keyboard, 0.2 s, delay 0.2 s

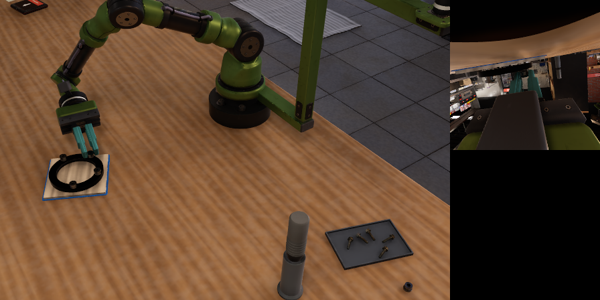R -321 763 937, 39 38 -84, 91 0 42, 15. Camera 802, 0 63 78, 100 0 0

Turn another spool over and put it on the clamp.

> z10
